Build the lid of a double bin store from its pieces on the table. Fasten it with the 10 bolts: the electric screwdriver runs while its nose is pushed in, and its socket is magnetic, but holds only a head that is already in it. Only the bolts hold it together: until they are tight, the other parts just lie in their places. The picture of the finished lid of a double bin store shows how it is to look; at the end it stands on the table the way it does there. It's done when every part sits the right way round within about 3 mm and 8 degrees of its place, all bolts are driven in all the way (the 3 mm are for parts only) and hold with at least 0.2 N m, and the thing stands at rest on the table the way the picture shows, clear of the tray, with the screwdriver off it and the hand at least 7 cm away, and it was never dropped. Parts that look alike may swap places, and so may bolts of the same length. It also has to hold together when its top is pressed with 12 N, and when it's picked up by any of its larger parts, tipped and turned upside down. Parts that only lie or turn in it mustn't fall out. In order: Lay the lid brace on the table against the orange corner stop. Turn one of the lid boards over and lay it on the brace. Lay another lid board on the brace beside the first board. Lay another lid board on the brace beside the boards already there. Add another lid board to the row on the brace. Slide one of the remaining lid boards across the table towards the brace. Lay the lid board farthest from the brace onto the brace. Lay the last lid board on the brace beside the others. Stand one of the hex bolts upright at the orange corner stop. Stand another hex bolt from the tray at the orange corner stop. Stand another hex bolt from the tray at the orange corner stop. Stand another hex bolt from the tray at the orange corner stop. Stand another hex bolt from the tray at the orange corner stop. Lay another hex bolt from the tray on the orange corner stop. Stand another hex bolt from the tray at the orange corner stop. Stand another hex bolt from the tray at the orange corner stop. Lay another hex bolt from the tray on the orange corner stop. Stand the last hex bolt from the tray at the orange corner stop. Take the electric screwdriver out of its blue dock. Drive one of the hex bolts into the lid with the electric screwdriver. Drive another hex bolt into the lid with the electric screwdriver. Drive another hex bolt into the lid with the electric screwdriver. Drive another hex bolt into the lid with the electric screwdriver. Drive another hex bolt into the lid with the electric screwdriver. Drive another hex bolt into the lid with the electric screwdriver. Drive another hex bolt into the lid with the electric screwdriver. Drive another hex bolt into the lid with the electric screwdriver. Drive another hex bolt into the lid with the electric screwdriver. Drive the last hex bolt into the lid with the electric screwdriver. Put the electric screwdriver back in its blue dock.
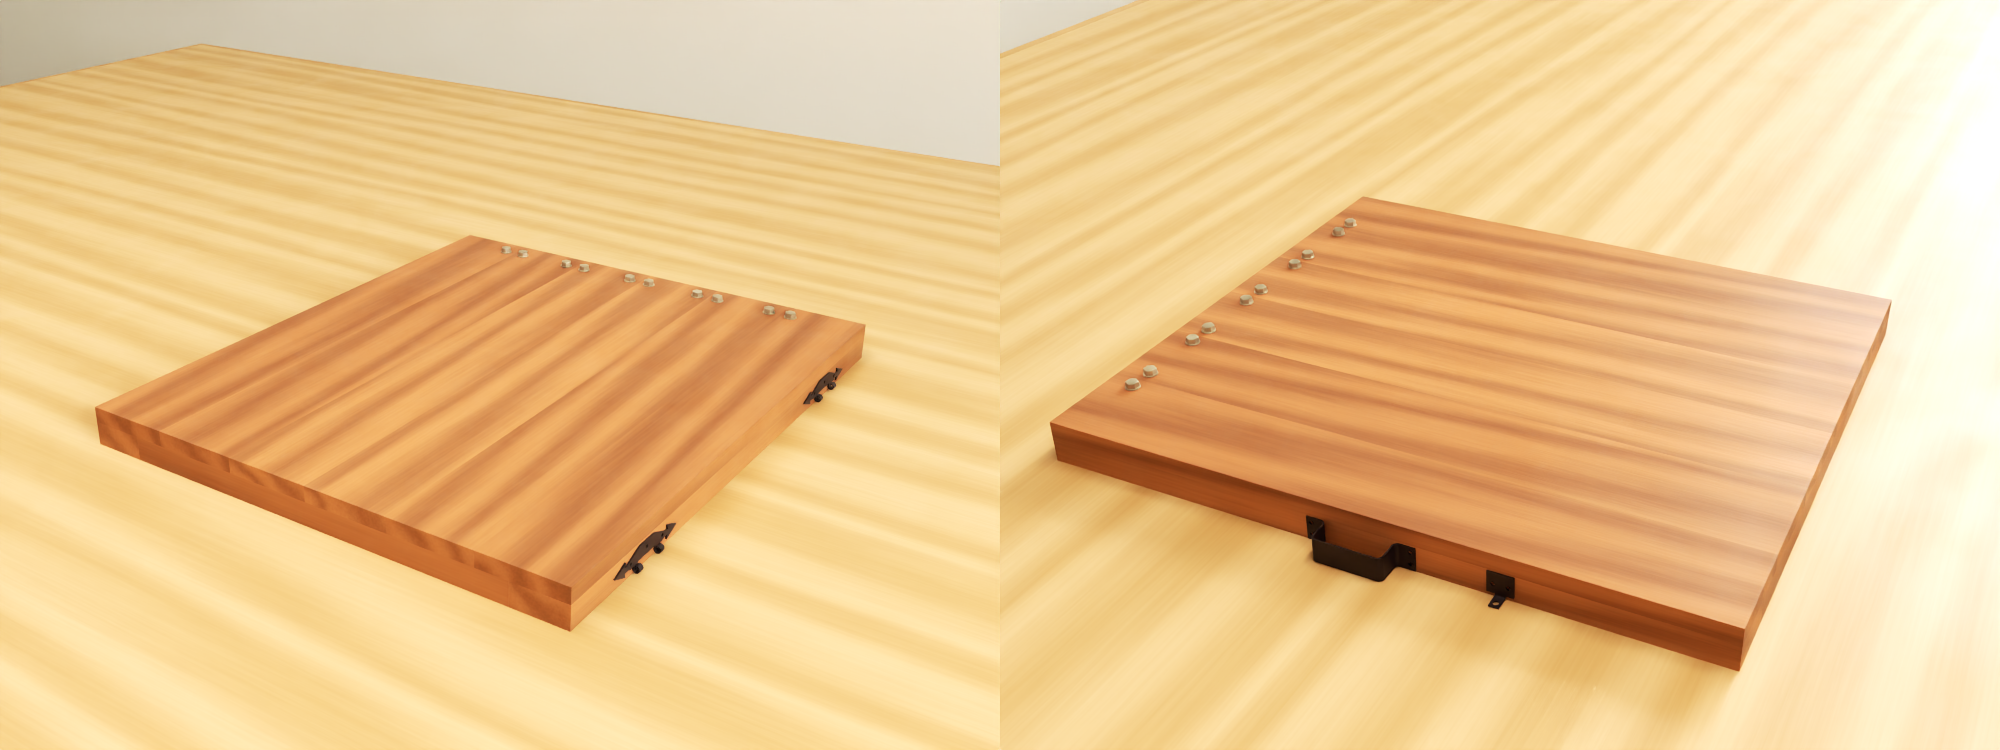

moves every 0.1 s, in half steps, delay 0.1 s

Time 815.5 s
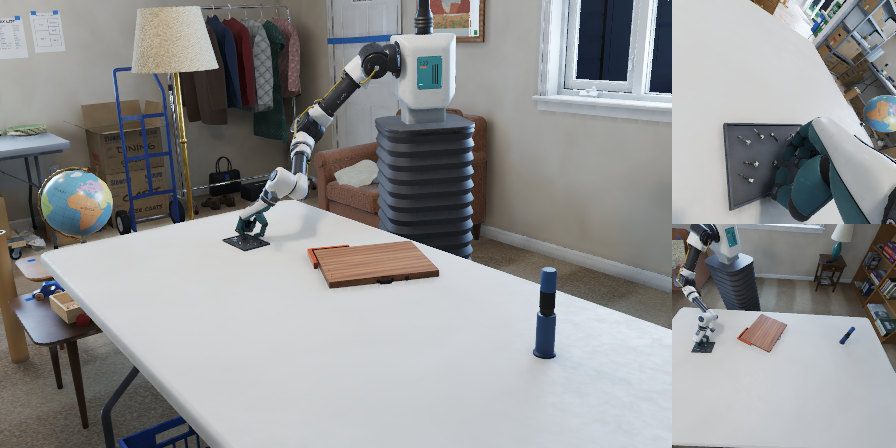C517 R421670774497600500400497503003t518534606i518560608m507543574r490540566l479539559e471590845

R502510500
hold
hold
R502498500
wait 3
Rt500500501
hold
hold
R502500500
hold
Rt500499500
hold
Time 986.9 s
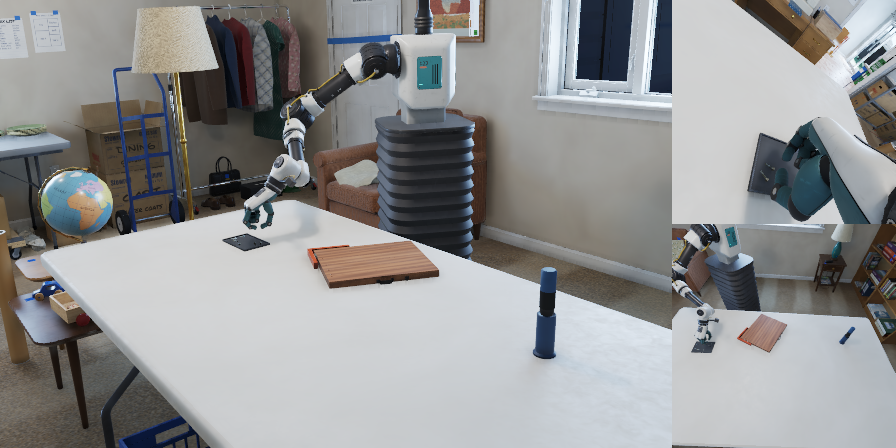C517 R427659767497600498406496465003t518533607i518560608m507544572r490540565l479539558e461577850

R489514511
R496512506m500500501
Rm500500501
hold
hold
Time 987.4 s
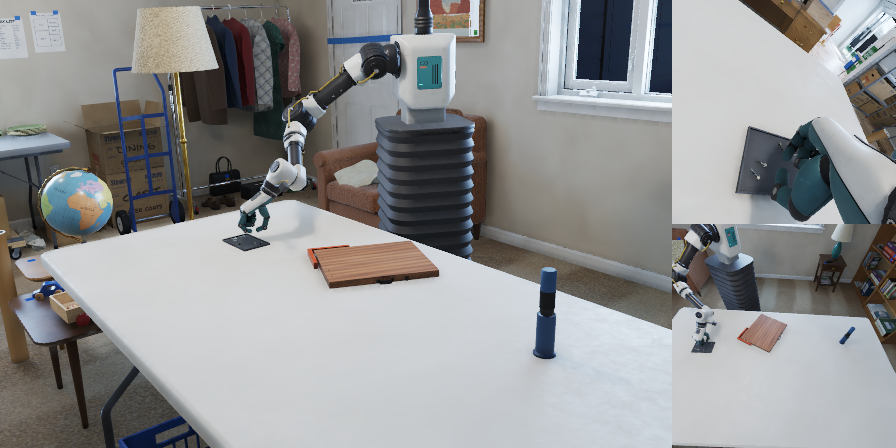C517 R424662769496600499405496470003t518534606i518560608m506544574r490540566l479539559e463580851

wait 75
R500504494
R499518486
R501528484
R501530486
R501526492
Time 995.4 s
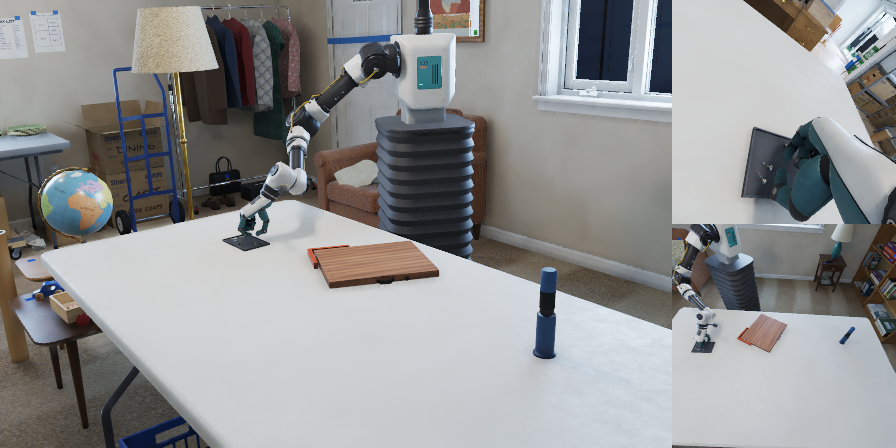C517 R424666767496600499405496469003t518534606i518560608m506544574r490540566l479539559e468587848

R502520496
R502512500
hold
hold
hold
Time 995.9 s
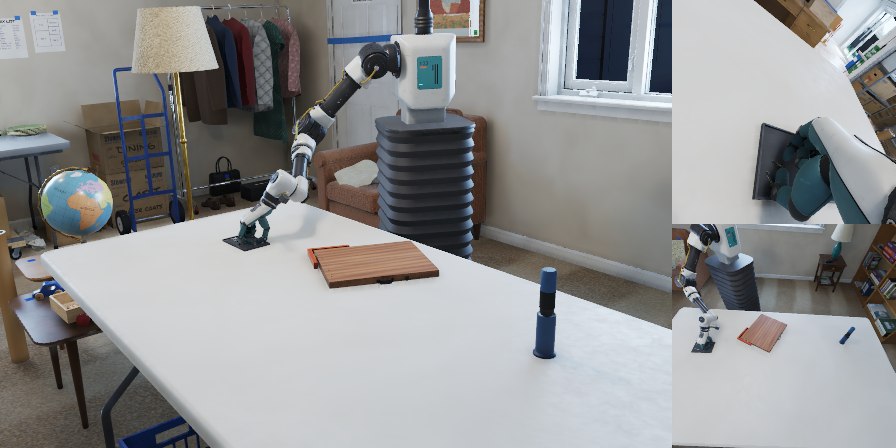C517 R424671766496600499405496470003t518534606i518560608m506544574r490540566l479539559e471591846

hold
hold
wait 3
R500498500
hold
R502498500
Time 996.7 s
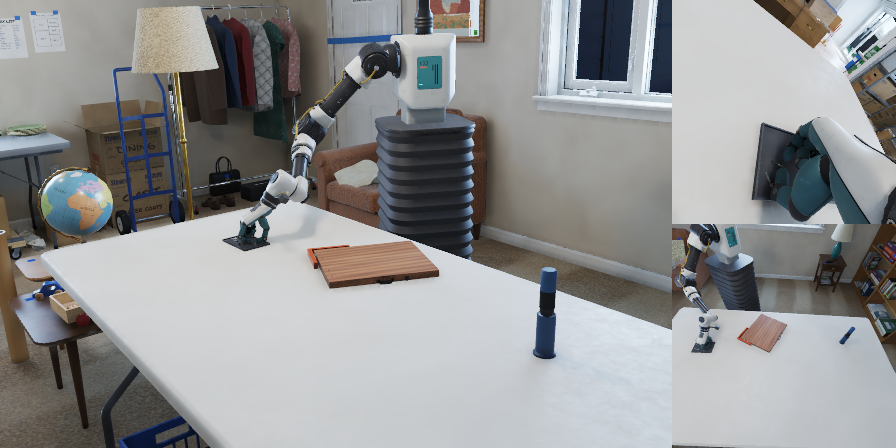C517 R423671766496600499405496470003t518534606i518560608m506544574r490540566l479539559e471591846

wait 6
R502498498500498500500
R500496498500488500500
R496496498500476500500
R496498498500470500500
R496500496500470500500
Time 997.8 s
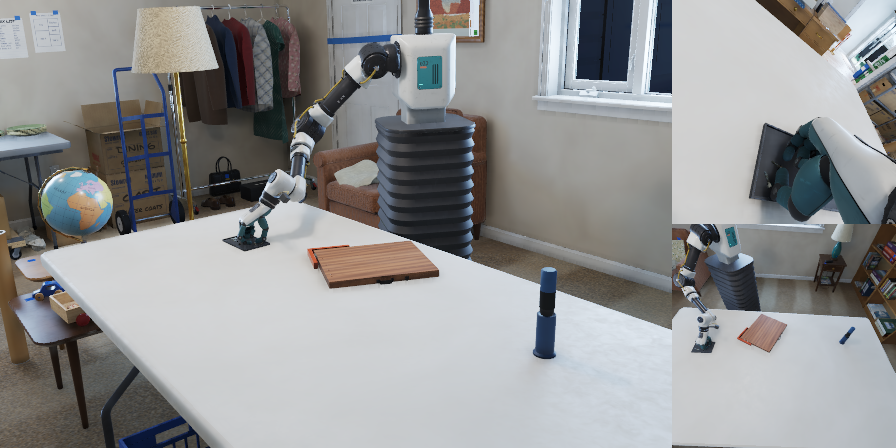C517 R423671766497600499410496457003t518534606i518560608m506544574r490540566l479539559e470589848

R496500496500472500500
R496498494500472500500
R498498494500470500500
R499498492500470500500
R501498492498470500500i500501500
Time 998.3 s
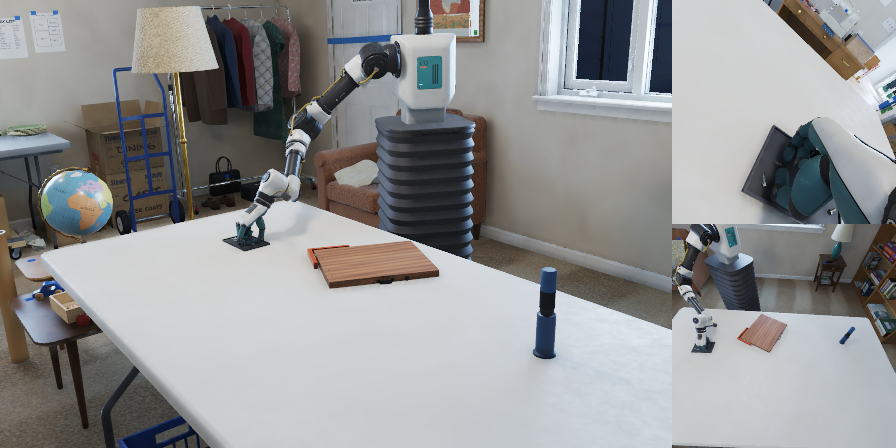C517 R422671765497600498424496435003t518534606i518559608m506544574r490540566l479539559e467586849

R503498490498470500500
R501498492500472500500t499500501i499501500
R501496492500476500500
hold
hold
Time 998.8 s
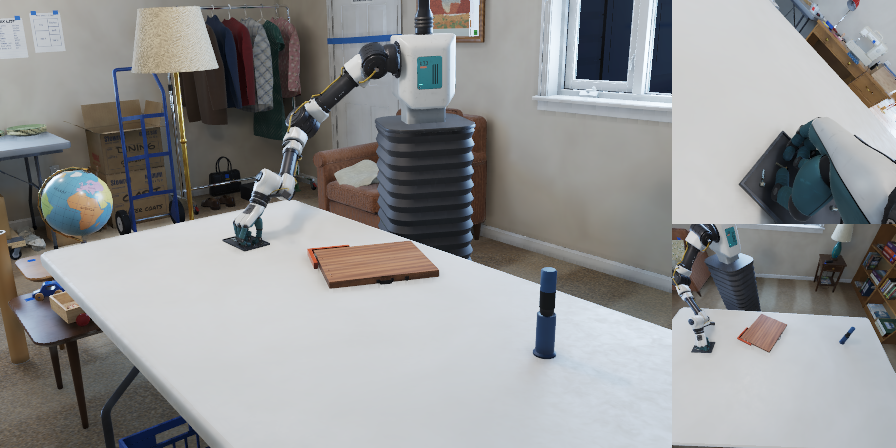C517 R422671763498600497439496421003t517534607i518560608m506544574r490540566l479539559e465584848

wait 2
Rt501501500
hold
R502498500
hold
Rt500501499i500498499m500500499r500500499
Rt500504498i501495498m500500497r500500497l500500498
Rt500505497i501494497
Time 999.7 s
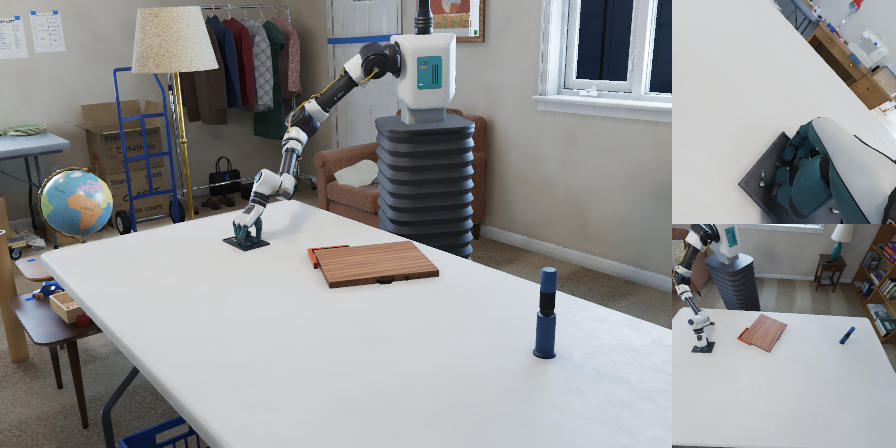C517 R422671763498600497439496421002t518535606i518560607m506544574r490540566l479539559e466584848

Rt501505498m500500497r500500497l501500497
Ri500497499m500500497r500500497l501501497
R502498500t500500501i500500501m500500497
Rt500502500i500498500m500500497r500500497l500500498
Rt500503499i500497499m500500497r500500497l500500498
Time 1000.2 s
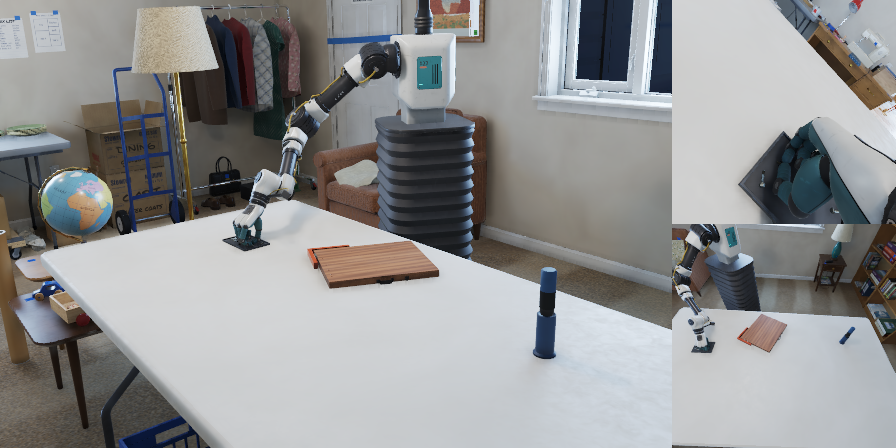C517 R421672763498600497439496421000t518540604i519555606m506544569r490540561l479540555e466584848

Rt500504499m500500497l500500498
R504498500i500497499m500500497r500501497l500501498
Rm500500497l500501498
Rt500502500i500497500m500501498
R502498500t500501500i500498500r499501499l500501499
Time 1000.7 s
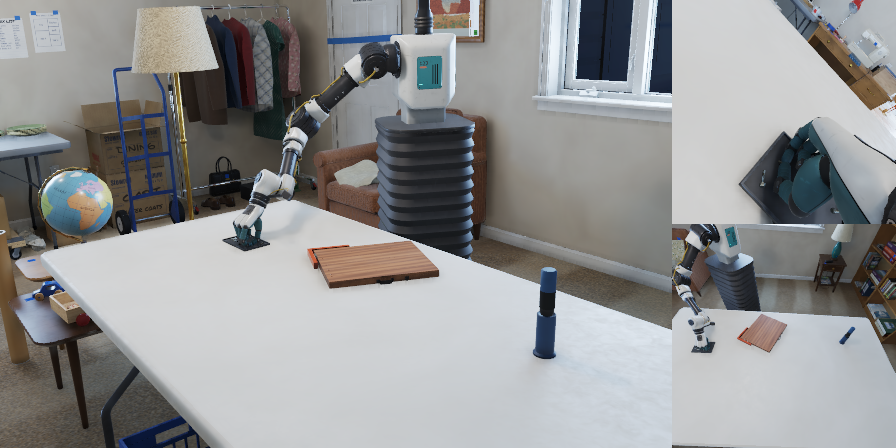C517 R422672763498600497439496421000t518541604i519554606m507544564r491541557l479541552e466584848

Rm500501500l500501500
Rt500503498i501496498r499501500
Rr500501500
Rt500503499
R504496500t500504499
hold
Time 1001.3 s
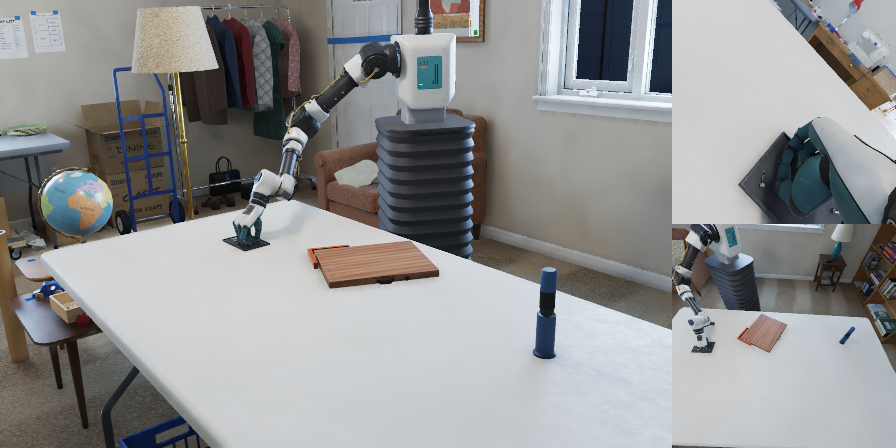C517 R421671763498600496439496421000t518541605i519554606m507545564r490542557l478542552e466584848

Ri501495498m500500499r500501499
R502498502l500500499
hold
hold
R502498500t501504498
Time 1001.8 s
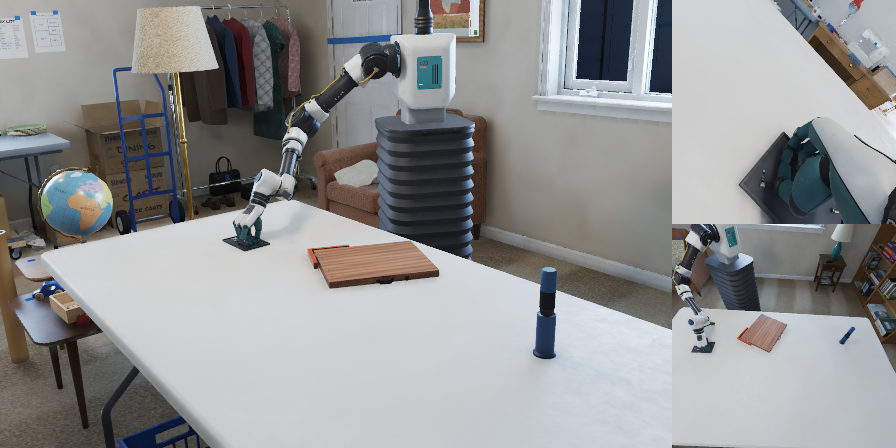C517 R422671763498600496439496421000t518541605i520554607m507545563r490543556l478542551e466584848

hold
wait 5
R502494500
R502490500
R504484500
R504480500
